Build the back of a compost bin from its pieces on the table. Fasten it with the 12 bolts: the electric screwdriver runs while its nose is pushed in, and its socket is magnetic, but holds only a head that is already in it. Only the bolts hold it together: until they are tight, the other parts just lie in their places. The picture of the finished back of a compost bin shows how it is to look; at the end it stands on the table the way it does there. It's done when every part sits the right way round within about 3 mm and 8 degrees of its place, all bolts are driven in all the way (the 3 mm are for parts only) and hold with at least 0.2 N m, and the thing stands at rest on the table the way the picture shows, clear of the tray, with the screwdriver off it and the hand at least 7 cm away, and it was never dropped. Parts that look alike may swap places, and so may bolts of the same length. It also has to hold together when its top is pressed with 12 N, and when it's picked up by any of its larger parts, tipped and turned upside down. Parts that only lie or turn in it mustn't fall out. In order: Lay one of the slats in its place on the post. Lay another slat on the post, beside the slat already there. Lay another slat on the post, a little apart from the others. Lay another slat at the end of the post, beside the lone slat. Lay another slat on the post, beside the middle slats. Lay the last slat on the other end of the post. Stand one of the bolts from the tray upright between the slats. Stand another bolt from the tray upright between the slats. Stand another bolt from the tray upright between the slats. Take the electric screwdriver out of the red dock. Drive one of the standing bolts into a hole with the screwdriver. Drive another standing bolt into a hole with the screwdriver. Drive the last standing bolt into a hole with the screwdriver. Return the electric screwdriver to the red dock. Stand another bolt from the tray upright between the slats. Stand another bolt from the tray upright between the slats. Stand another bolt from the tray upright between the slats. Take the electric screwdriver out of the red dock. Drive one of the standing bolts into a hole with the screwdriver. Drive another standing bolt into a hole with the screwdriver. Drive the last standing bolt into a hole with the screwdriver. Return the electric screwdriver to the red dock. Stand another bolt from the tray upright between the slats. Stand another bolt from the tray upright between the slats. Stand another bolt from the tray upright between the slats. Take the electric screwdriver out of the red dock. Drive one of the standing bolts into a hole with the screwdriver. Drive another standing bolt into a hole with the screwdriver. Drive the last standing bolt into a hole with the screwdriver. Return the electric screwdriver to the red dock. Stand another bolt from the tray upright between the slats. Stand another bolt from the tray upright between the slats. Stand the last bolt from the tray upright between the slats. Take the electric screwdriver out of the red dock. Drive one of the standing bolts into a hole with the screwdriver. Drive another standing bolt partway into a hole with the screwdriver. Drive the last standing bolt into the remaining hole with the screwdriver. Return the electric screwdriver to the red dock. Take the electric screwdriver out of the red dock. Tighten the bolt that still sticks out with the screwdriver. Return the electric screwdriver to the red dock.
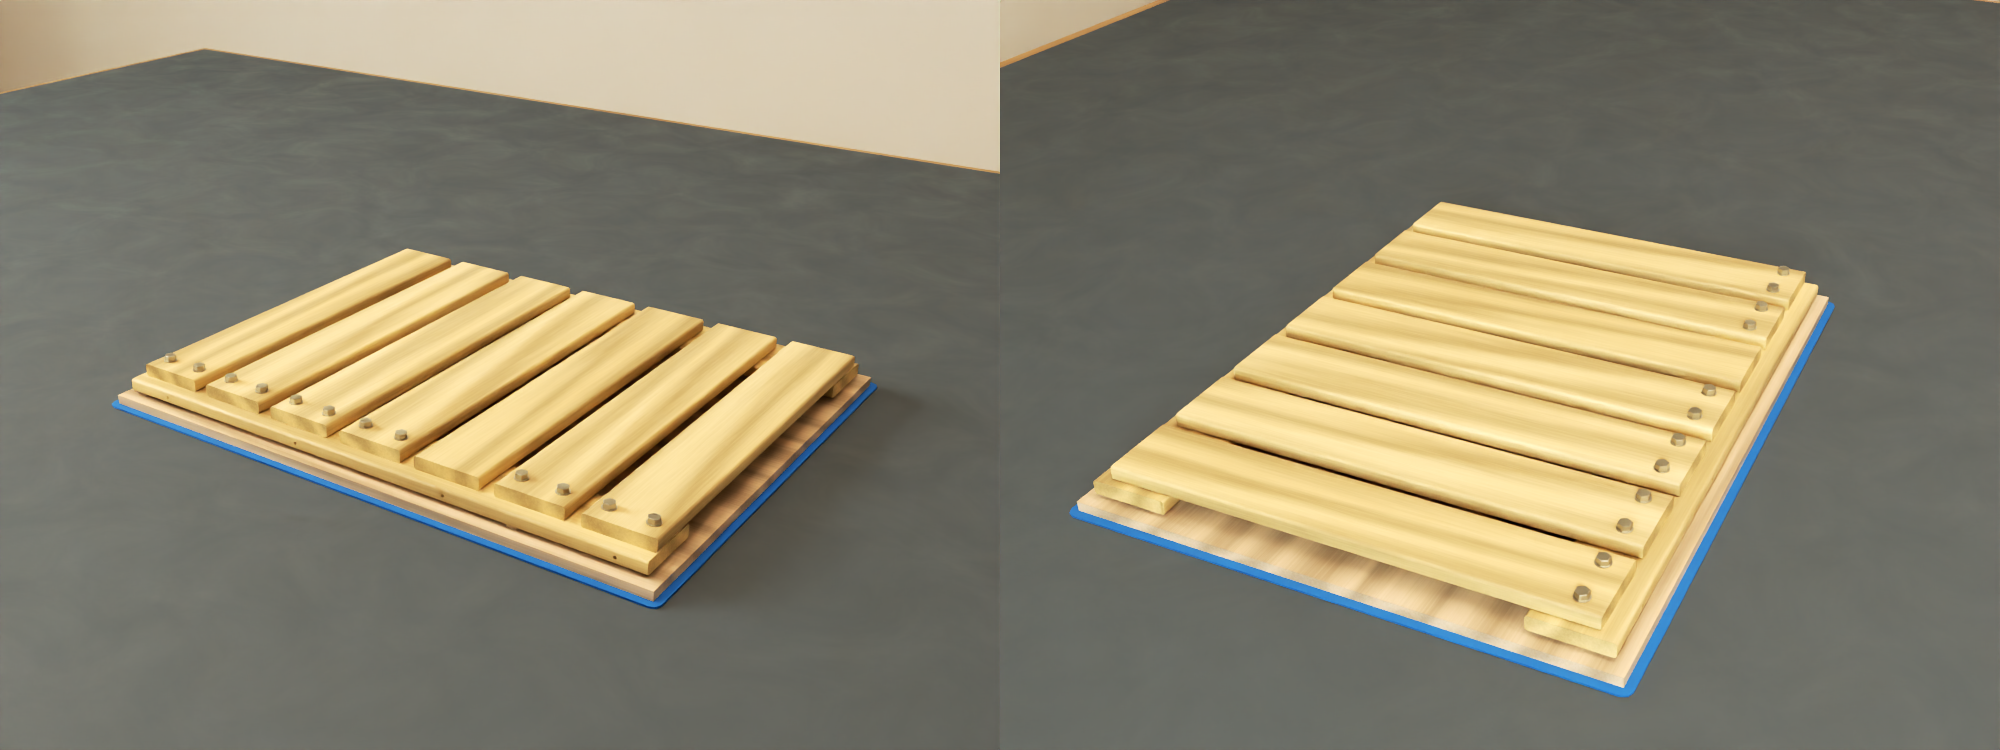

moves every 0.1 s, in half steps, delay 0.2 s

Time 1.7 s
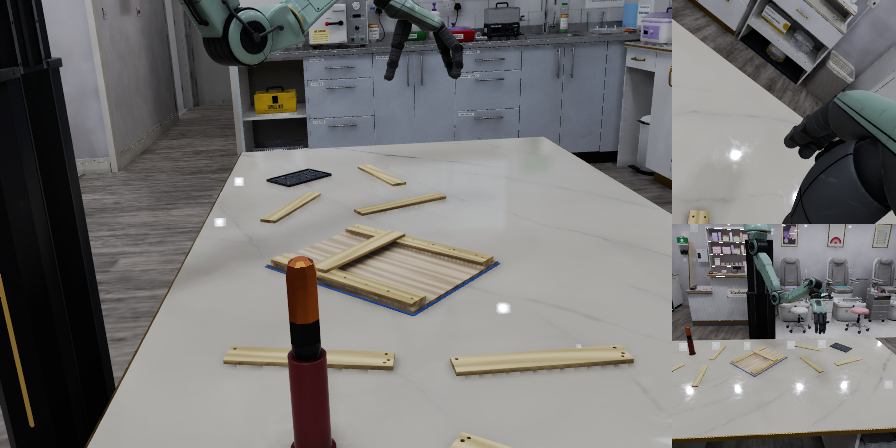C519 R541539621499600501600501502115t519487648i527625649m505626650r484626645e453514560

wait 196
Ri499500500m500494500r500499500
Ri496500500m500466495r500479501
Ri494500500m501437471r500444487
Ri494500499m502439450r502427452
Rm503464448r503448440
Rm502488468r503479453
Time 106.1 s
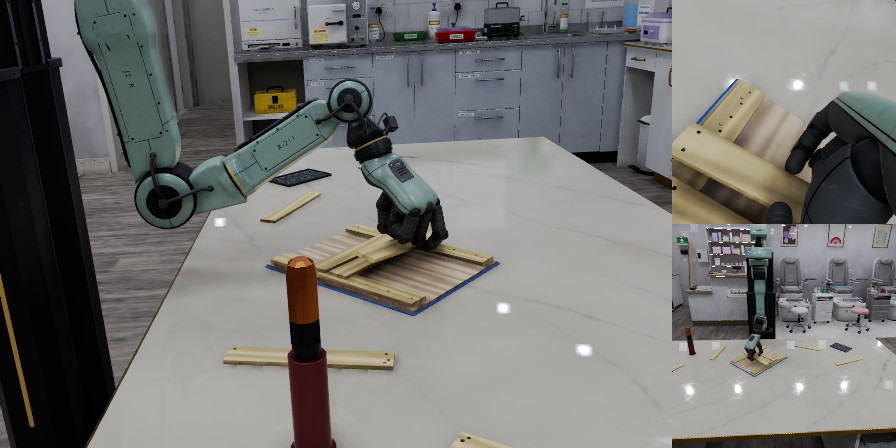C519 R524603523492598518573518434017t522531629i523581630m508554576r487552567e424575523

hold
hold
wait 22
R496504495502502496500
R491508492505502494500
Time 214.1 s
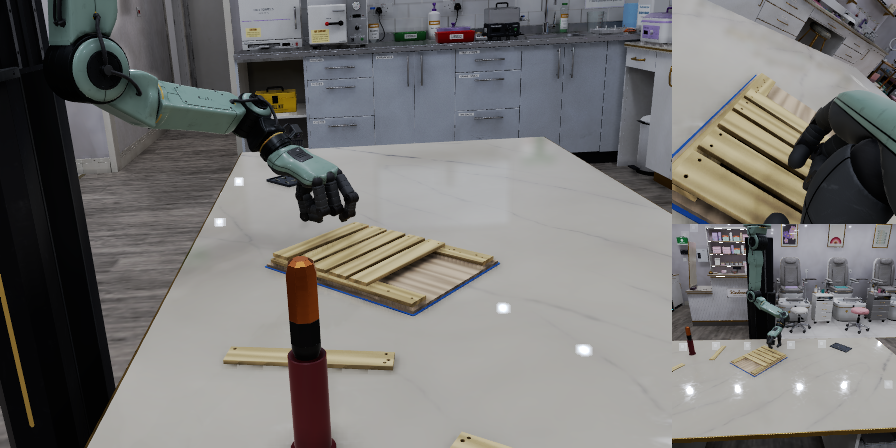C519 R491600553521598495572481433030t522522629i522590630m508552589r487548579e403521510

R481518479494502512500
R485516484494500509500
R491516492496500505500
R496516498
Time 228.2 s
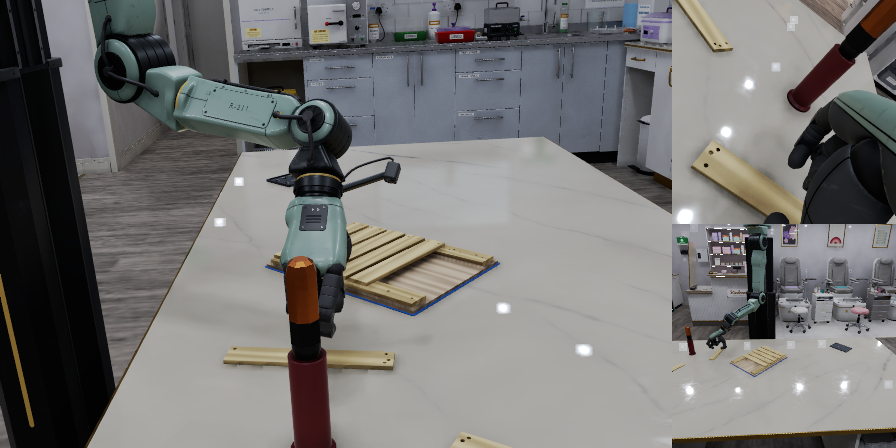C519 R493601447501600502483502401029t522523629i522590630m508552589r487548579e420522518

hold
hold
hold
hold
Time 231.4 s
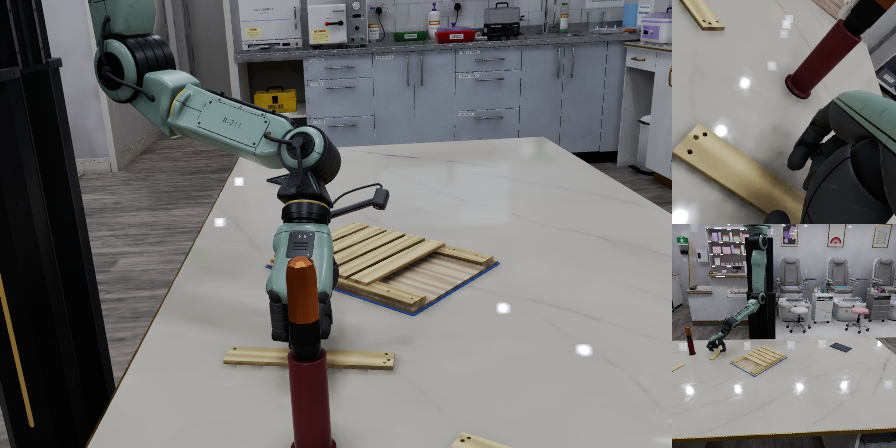C519 R488610446501600501484501401021t522528628i523584629m508552587r487548577e419522519

Rt500493502i499506502
R500504500
Rt500499500i500502501
hold
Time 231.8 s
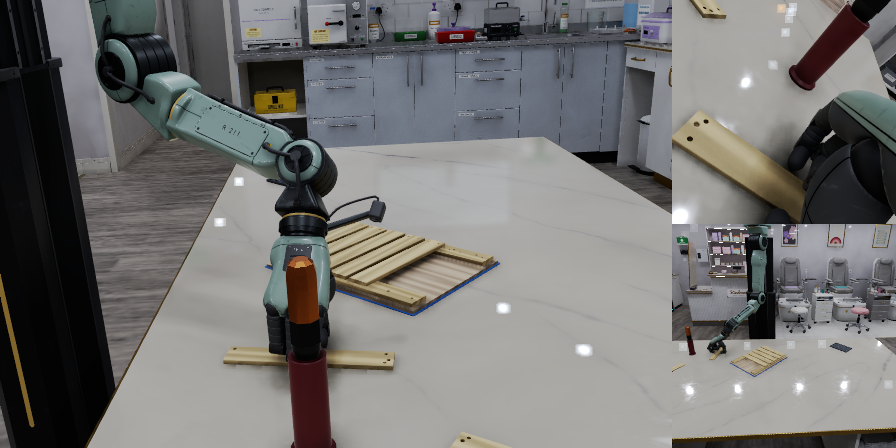C519 R487613446502600501484501401026t522524629i522587630m508552590r487548580e419522518

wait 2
Ri499502501
Rt500502500i500499501
Ri500499500m500500499r500500499
Rt500505499i500496499m500500497r500500497
Rt501507499i501493499m500499496r500500496
Rt500504499i500495499m500500496r500500496
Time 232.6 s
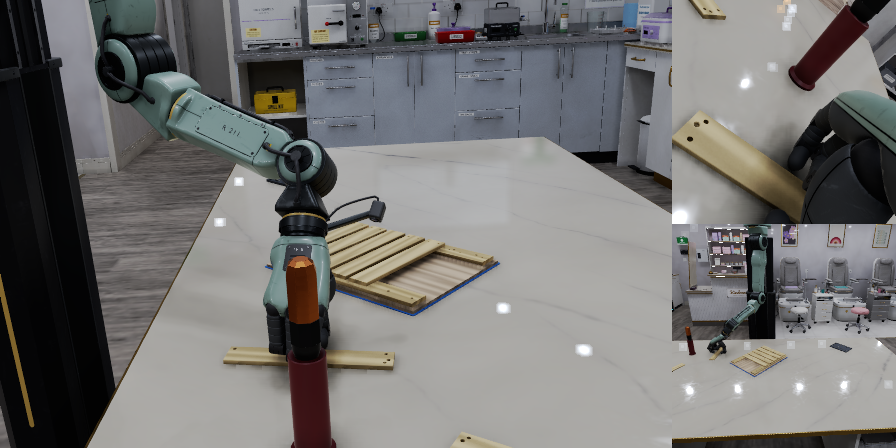C519 R487613446502600500484500401025t522526629i522587630m508552590r487548580e419522518

Rt501505499i501495499m500500496r500500496
Rt500501500i500499500m500500496r500500497
R500500500t500501500m500500496r500500497
Rt500502500i500497501r500501498
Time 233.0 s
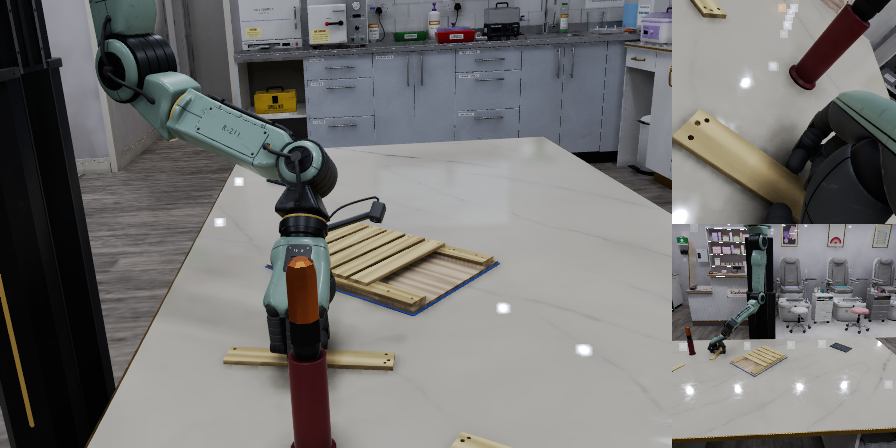C519 R487613446502600501484501401017t523531628i523582629m508552584r487548574e419522518

Ri500497500m500501498
Rt500503500
Ri500497499m500501500
Rm500500501
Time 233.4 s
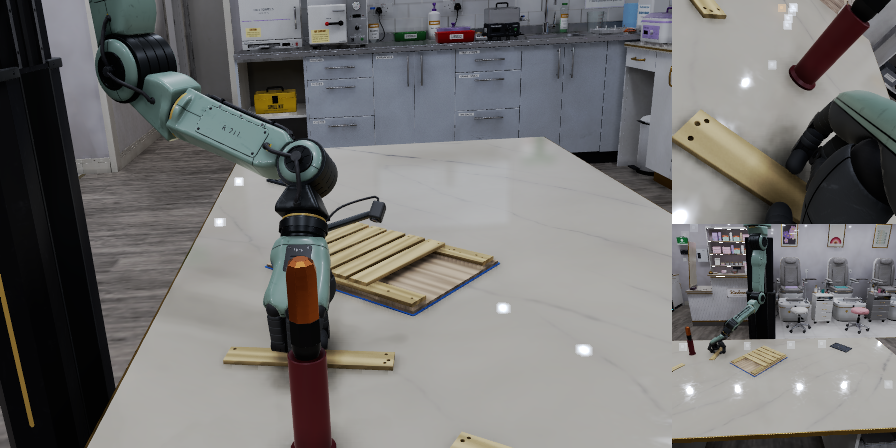C519 R487613446502600501484501401017t522531629i523581630m508553581r487549572e419522518

hold
Rr500500501
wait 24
R500500500
R500490500
R500480500t500504499i500496500
R501476502i501495499m500500499r500501499
R505474506503496500500t501506498m500500498r500501498
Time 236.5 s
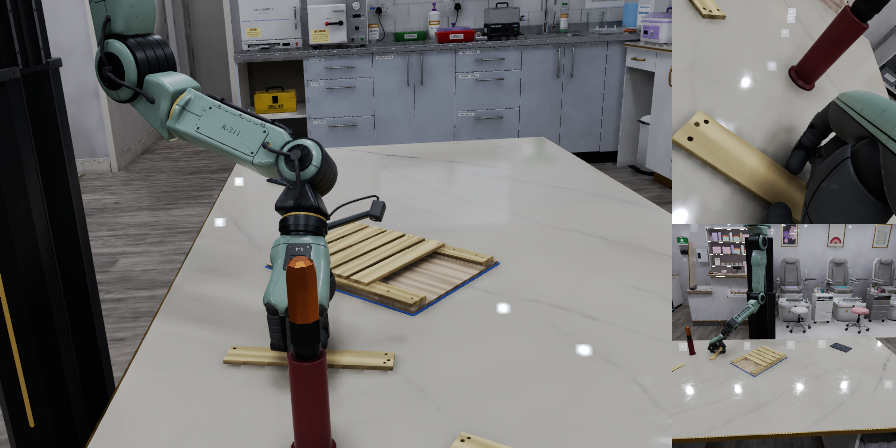C519 R487611446502600501484501401017t522531629i523581630m508553581r487549573e418522519

R514468515504492499500t501507498i501494498m500501497r500501497
R527462525504488499500i501493498m500501497
R542460539509480498500i501493497m500501497r500501498
R553460550512474499500r499501498
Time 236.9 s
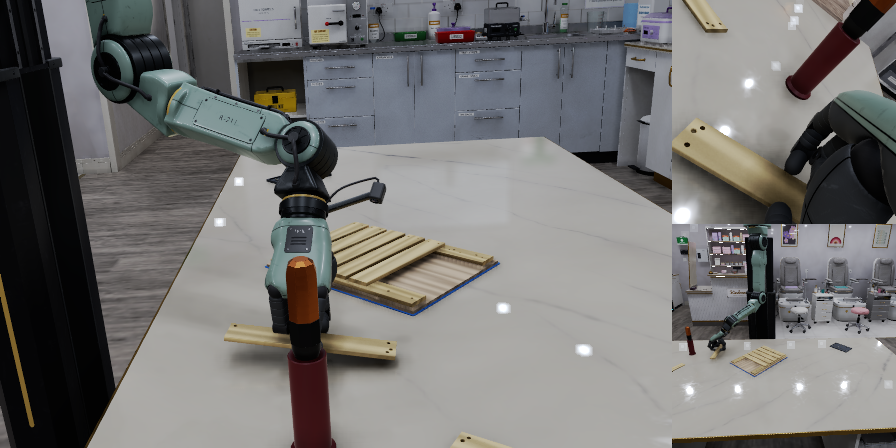C519 R489605448502600503488503401017t523531629i523581631m508553579r487550570e416522520

R558468556514470499500
R562478561514470499500m500500499
R563488560514468499500r500500499
R563496560514468499500
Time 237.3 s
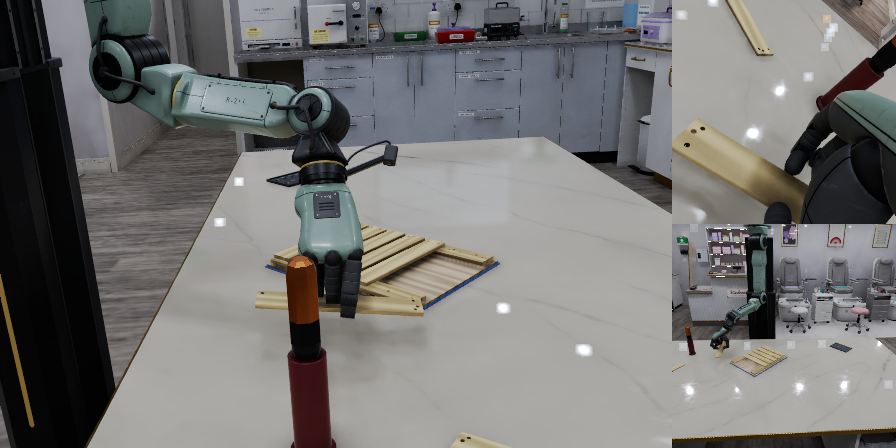C519 R501597460501599511508511401017t523531629i523581630m508554577r486551568e417522520

R563498560516468501500
R563500560514468502500
R565500559514470502500
R565504559515470503500
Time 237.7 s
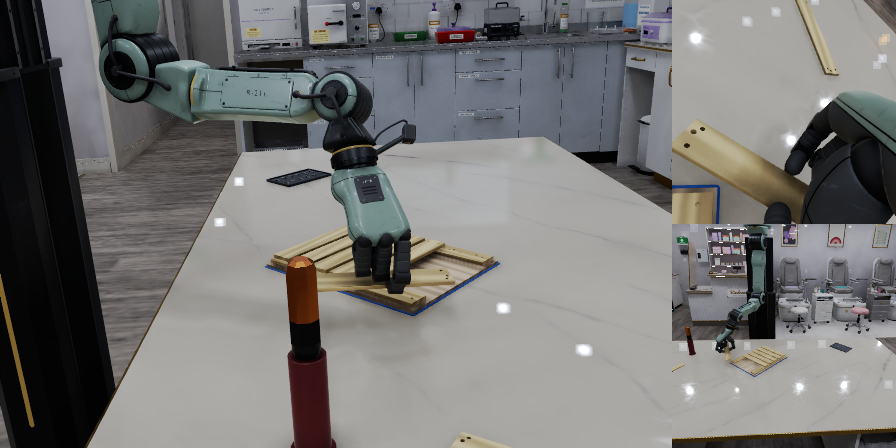C519 R515595474496598521532521408017t523531629i523581630m508554576r486551567e424521518

R568506559515468503500
R568510559514468505500
R566518560514468505500
R564524557512472503500
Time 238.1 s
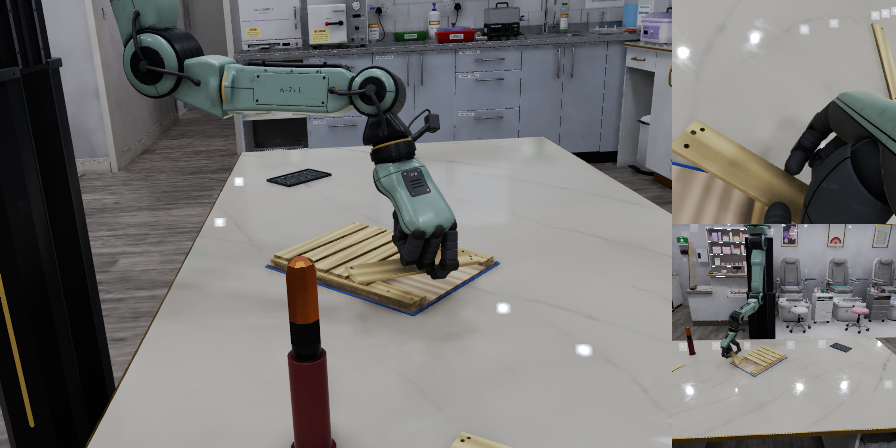C519 R529596488487595529552531420017t523531629i523581630m508554576r486551567e436519516

R556526550510476503500
R542526539508480504500
R523526520
R508520507502498499500
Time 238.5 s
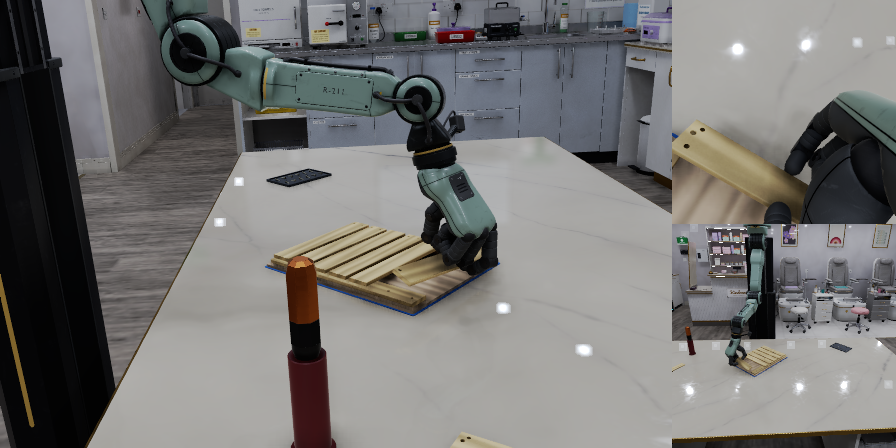C519 R541602500477592532566539436017t523531629i523581630m508554576r486551567e451514514

R501510502
R500502500
hold
hold
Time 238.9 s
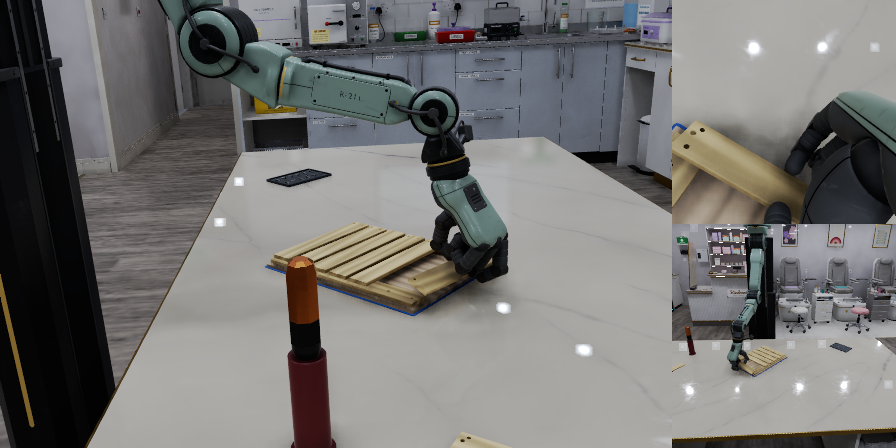C519 R543605502476591533567540438017t523531629i523581630m508554576r486551567e453513514

hold
hold
R500500500
hold
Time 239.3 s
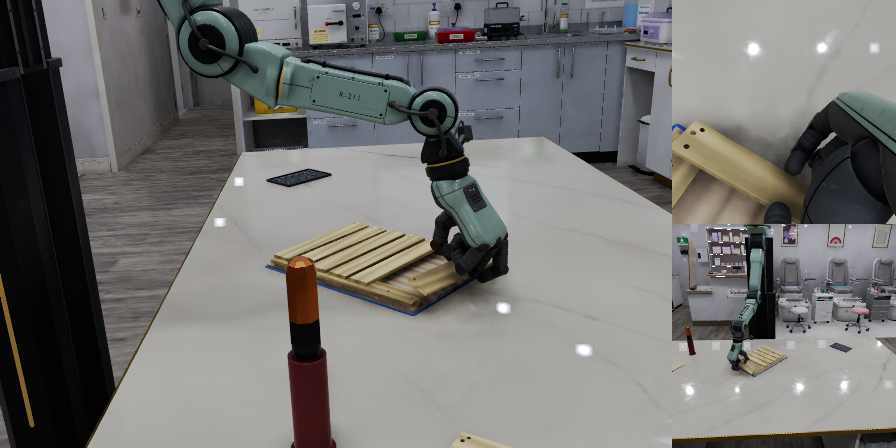C519 R543605502476591533567540438017t523531629i523581630m508554576r486551567e453513514

hold
hold
Rt500507497
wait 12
R500502500500500497500
R499506498502500493500
R499510498504502492500
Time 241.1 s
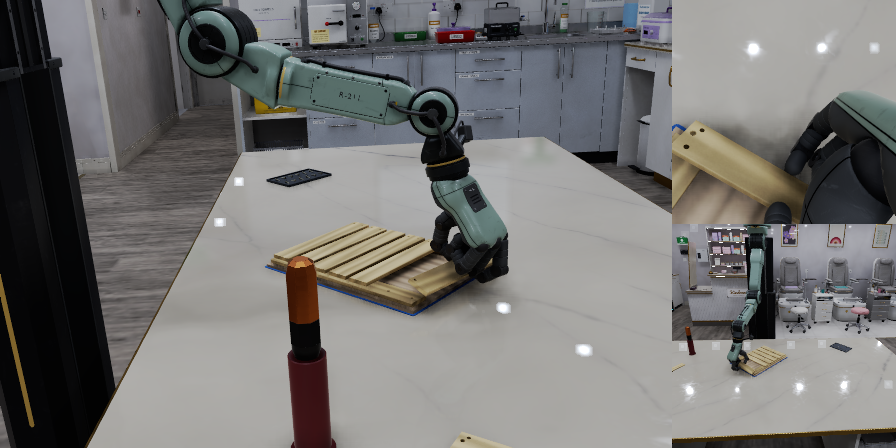C519 R543605502477591533567540438017t523531629i523581630m508554576r486551567e453513514

R499510498503502490500
R502510499501502492500
R500510500
R500506500
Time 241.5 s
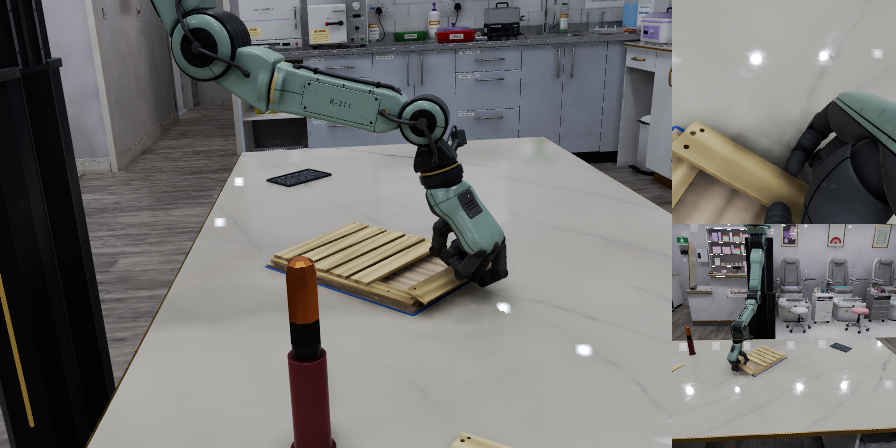C519 R543608502483592535569537438017t523531629i523581630m508554576r486551567e450515514

hold
Rt500507498
Ri501494498
hold
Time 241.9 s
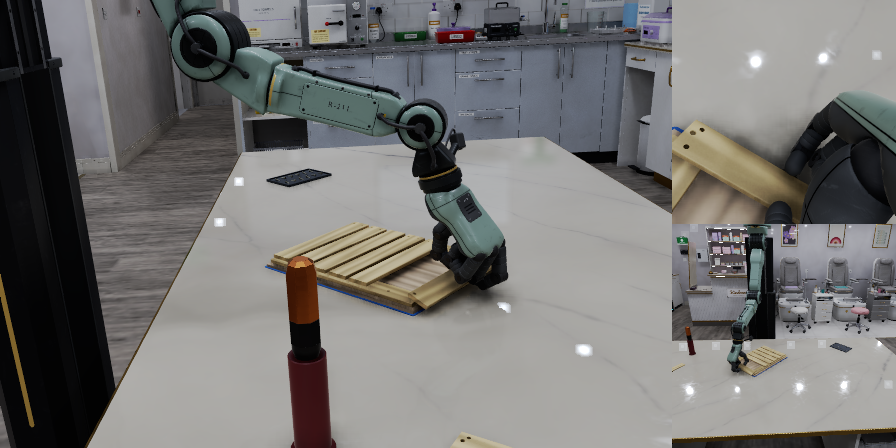C519 R544608502483592535569536438016t523532629i523580630m508554576r486551567e450514514

hold
Ri501494498
hold
hold
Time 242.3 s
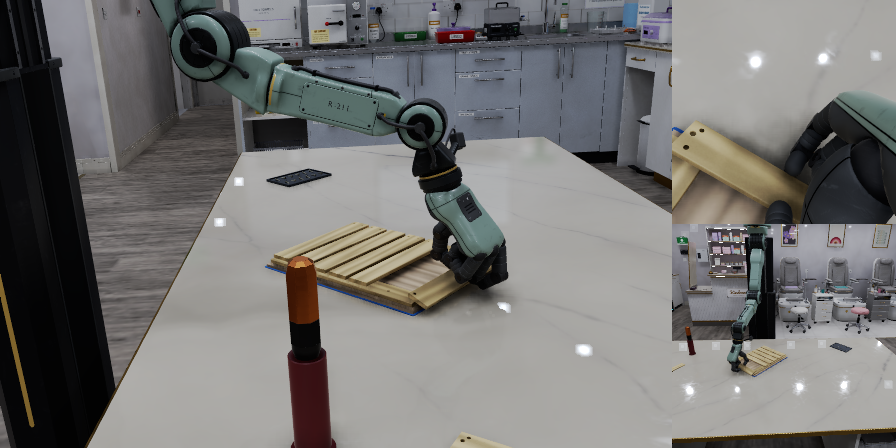C519 R544608502483592535569536438016t523532629i523580630m508554576r486551567e450514514

Rt500504499i500496499
Rt500501500i500499500
Rt500499500i500501500
hold
Rt500498500i500501500
Rt500498500i500501500
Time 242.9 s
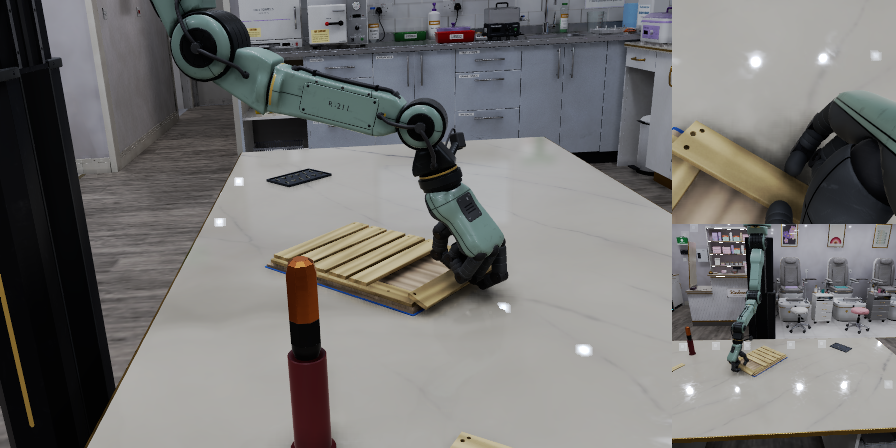C519 R543608502483592535569536438016t522532629i523580630m508554576r486551567e450515514

Rt500496500i499504500
Rt500493501i499507500m500499505r500498504
Rt500494500m500500507r500499506
Rm500500507r500500508
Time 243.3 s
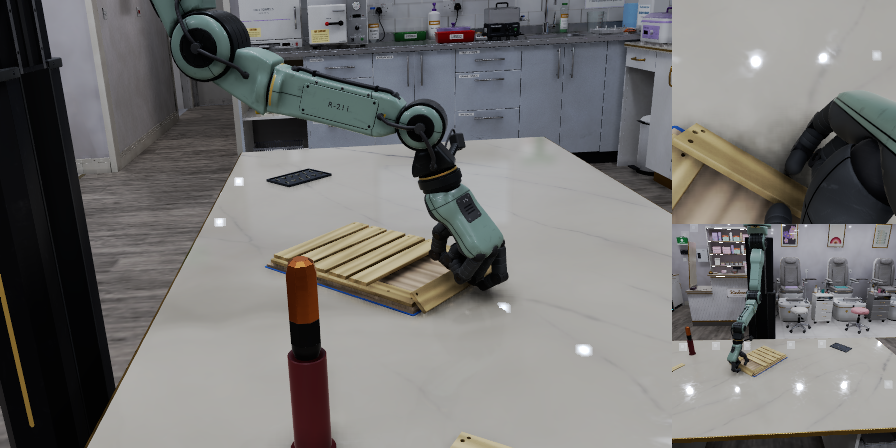C519 R543608502483592535569536438021t522528629i523583630m508554576r486551567e450515514

Ri500502500m500500507r500499507
Rm500499506r501499505
R500502500m500499505r501498504
R498504501490498500500
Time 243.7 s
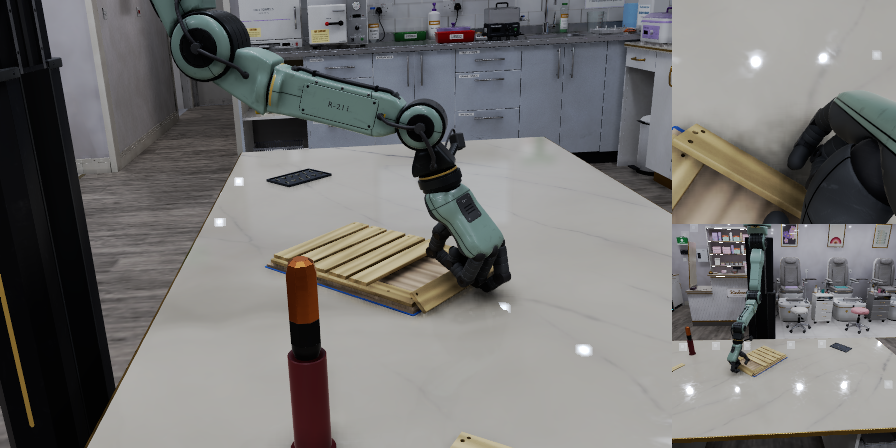C519 R543608502483592535569536438028t522523629i522589630m508553585r486550577e450515514

R498504501480496500500
R497506502477496500500
R498506501479496499500
R500506500484498495500
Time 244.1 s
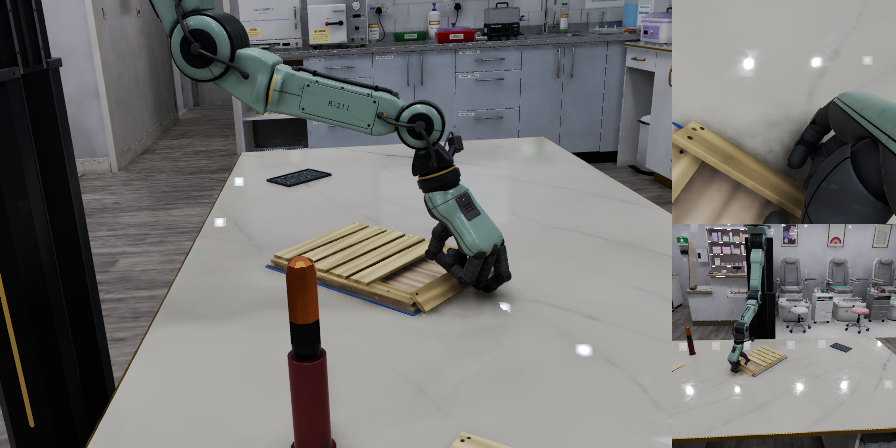C519 R543609501483595526570530436028t522523629i522589630m508552589r487548579e449515516

R502506499488500491500
R502506499491500492500
R502504496491500492500
R503504498491500492500
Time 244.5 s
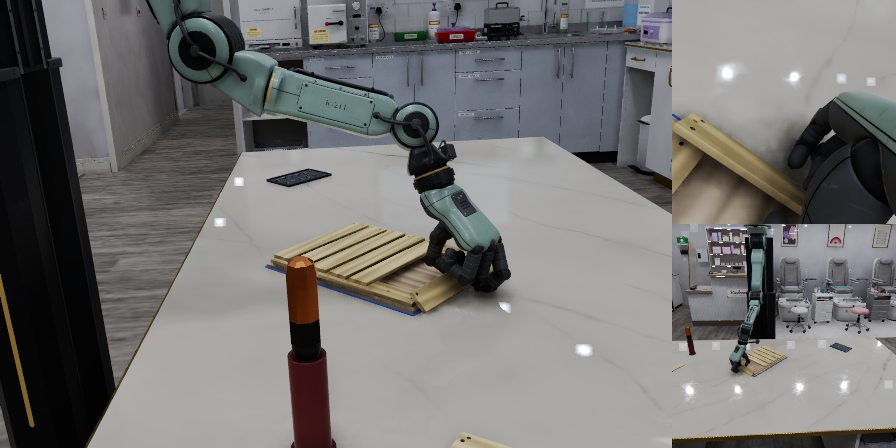C519 R543611501487598514572520434028t522523629i522589630m508552589r487548579e447516518

R503504498493500490500i499500501
R506502495494498492500
R506500495495500494500
R508496494496500495500
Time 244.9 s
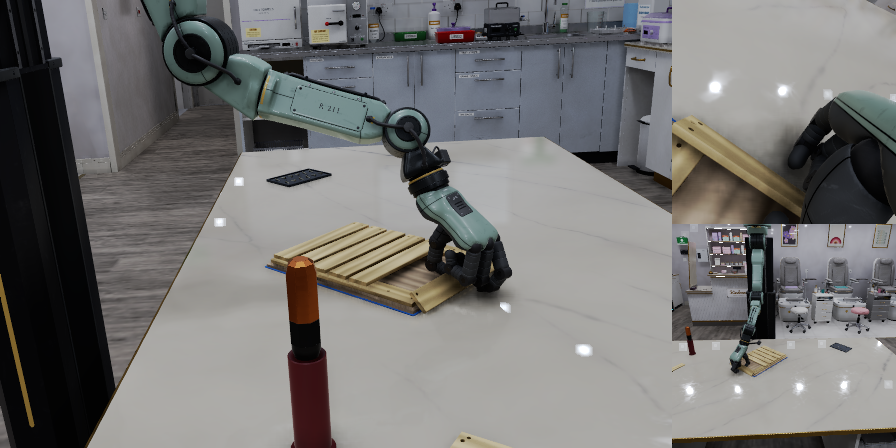C519 R544612500493599508573511433028t522523629i522588630m508552589r487548579e445517519

R508494491496500495500
R510492490
R507494492498500497500i500500499
hold
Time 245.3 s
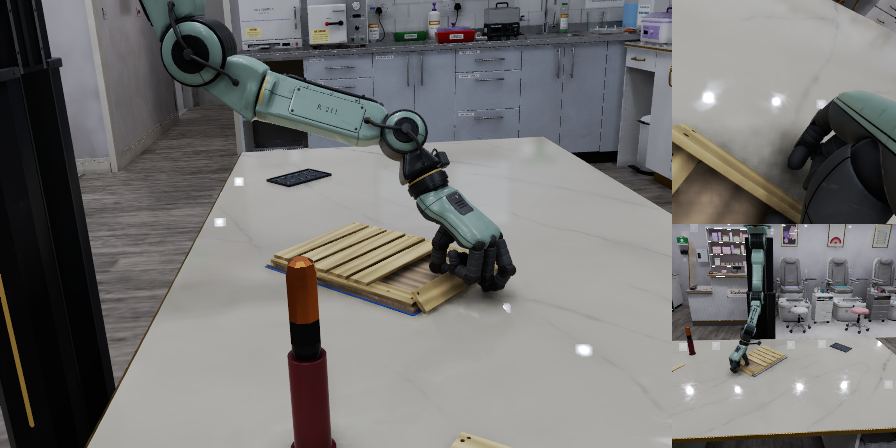C519 R546611498497600505574506433028t522523629i522589631m508552589r487548579e445517519

hold
R500498500
Rt500503500i500498500
R500500500t500505500i501495500
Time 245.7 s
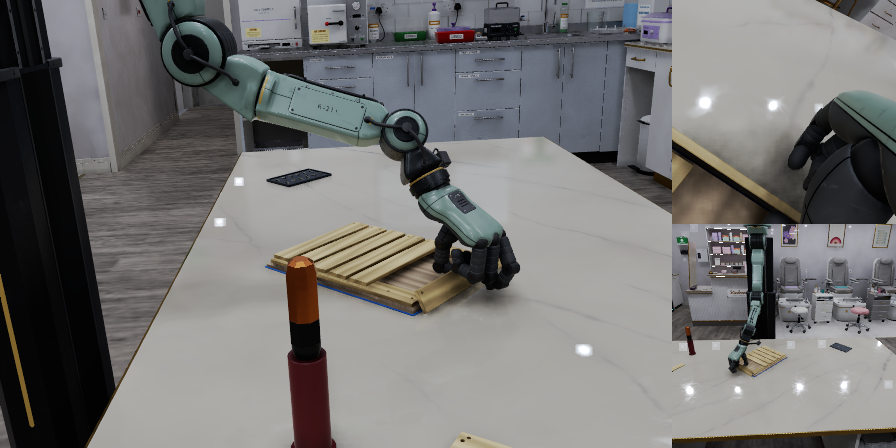C519 R547610497498600504574505433028t522523629i522589630m508552589r487548579e444517519

Rt500505500
Rt500504500i501495500
Rt500503500i500496501
Ri500496501
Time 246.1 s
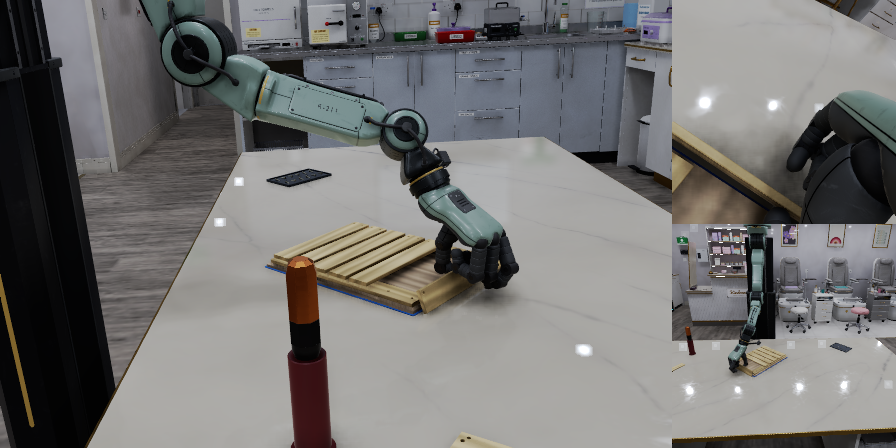C519 R547610497498600504574505433021t522528629i523584630m508552589r487548579e444517519

Rt500502500i500495500
Rt500503500i501495500
Rt500503500i501495500
Rt500503500i501495500
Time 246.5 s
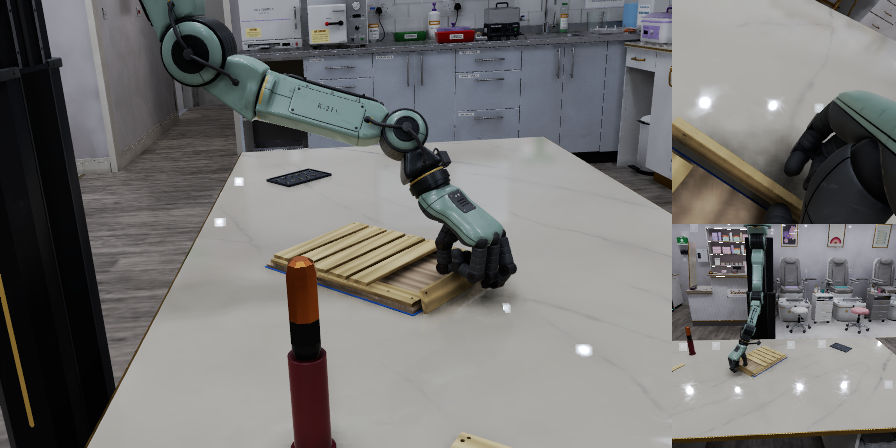C519 R547610497498600504574505433015t522531629i523579631m508552589r487548579e444517519

Rt500503500i501495500
Rt499504500i500495500
Ri500495500
Rt500504500i500496500
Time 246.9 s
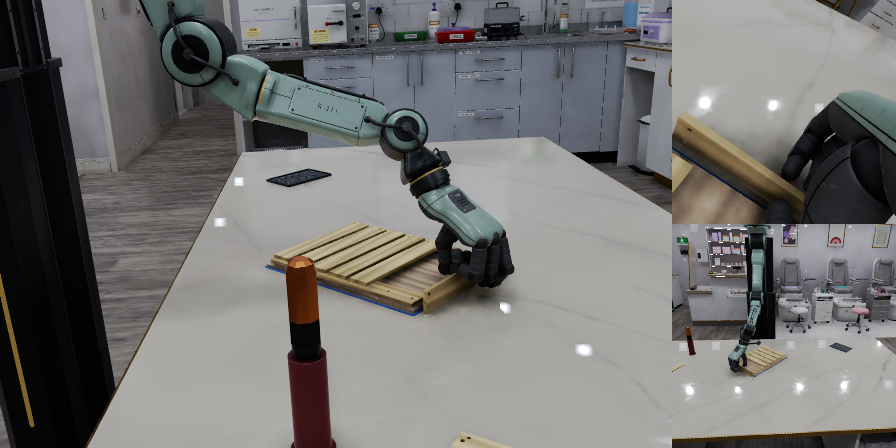C519 R547610497498600504574505433008t523535629i524572631m508552589r487548579e444517519

Rt500500499i500499499
Rt501502498i501498498m500500498r500500498
Rt501504497i501496497m500500496r500500496
Rt501506497i501495497
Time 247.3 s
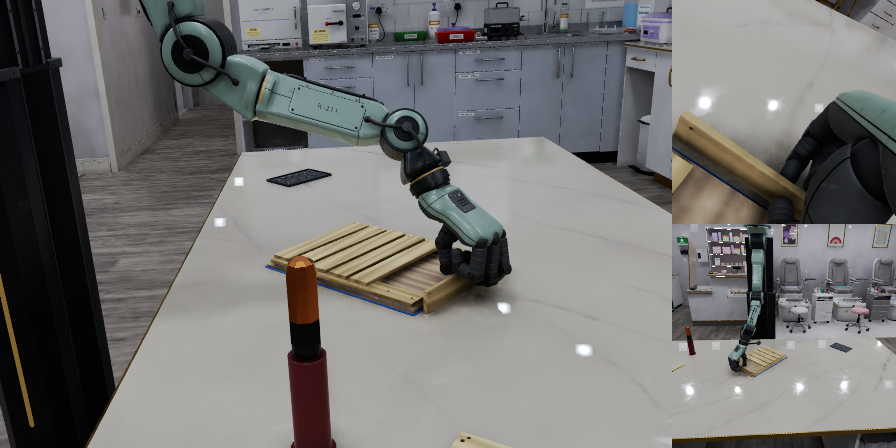C519 R547610497498600504574505433005t522537629i524568630m508552589r487548579e444517519

Rt501506498i501494498m500500496r500500496
Rt500506499m500500496r500500497
R502500499501500502500m500500496r500500497
R507500492506500508500t500506499i501495499m500500496r500500497
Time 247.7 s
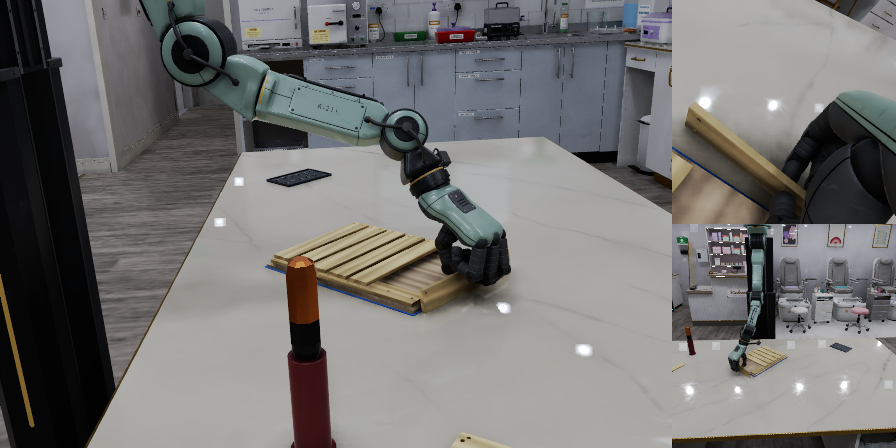C519 R547610497498600504574505433000t523541627i525564628m508553584r487548575e444517519

R513500488511500514500m500500496r500501497
R515500486515500516500i500494498r500501497
R513502488515500516500t500506498m500500497r500501497
R513502488515500516500t500505499i500496498m500501497r499501498
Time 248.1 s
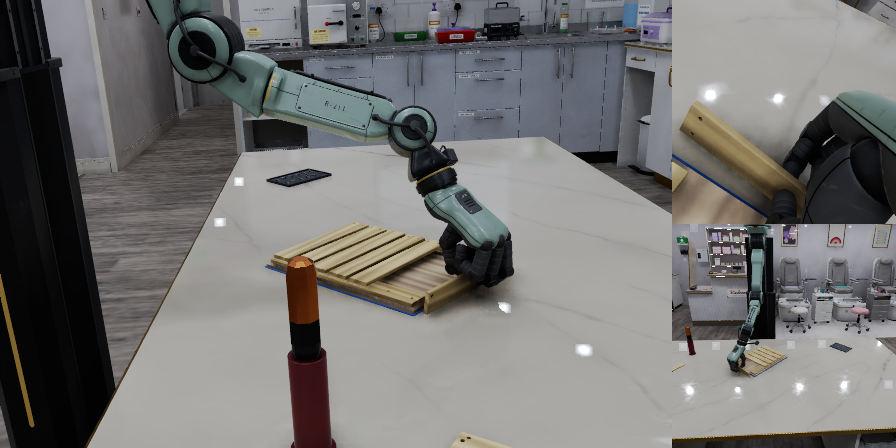C519 R549610496491599510573514433000t522542628i526564630m508553579r487549571e452514517

R514502489514500515500t501504499i501497499r499501498
R513502490514500515500t501502499i501498499m500501500r499502500
R508502491510500513500i500499499m500500501r500501500
R506500495505500506500t500501500r500499501
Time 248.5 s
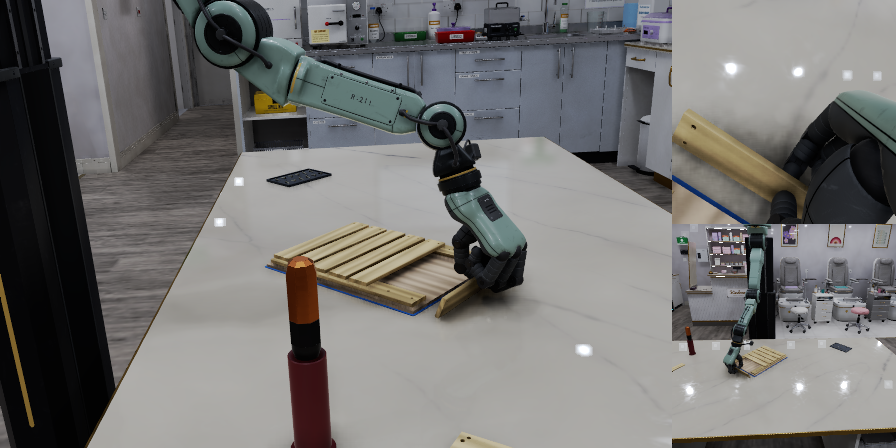C519 R551610494479595521570530436000t522541628i525563630m508554576r486550568e464507512

Rt499500500i499500500
Rt500499500i500501500
Rt500499500
Rt500499500i500501500
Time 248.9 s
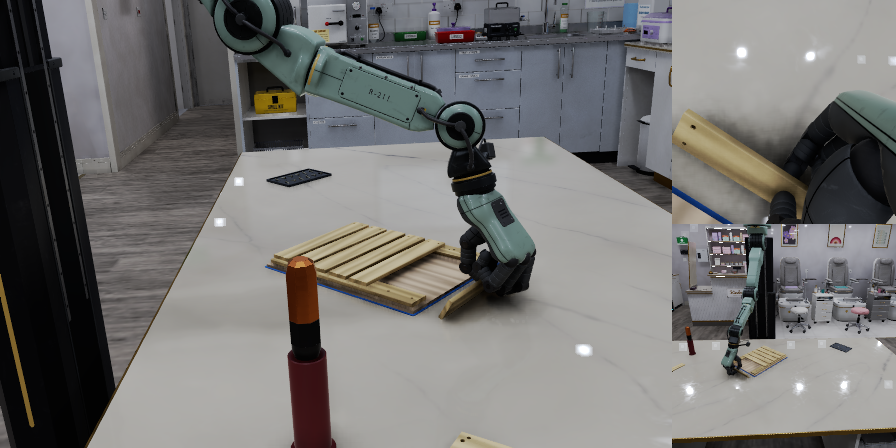C519 R552610493475594525569535437000t522541628i525564630m508554577r486550569e467505510

Rt500496500i500504500
Rt500493501i499510500m500499504r501499504
Rt500491501i498513500m500499508r501499507
Rt500490501i498514500m500498509
